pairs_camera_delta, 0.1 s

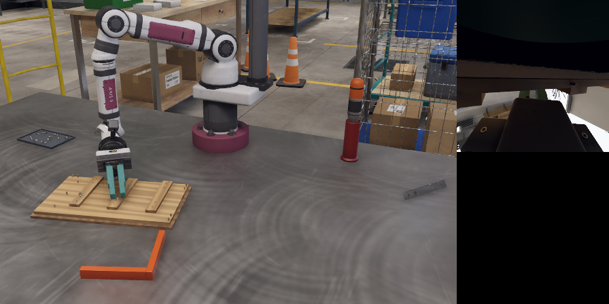R -252 92 1074, 25 62 -75, 97 -11 23, 10. Camera 1318, -1 -91 -41

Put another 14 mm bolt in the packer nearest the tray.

position x=-1 y=-8 z=-4
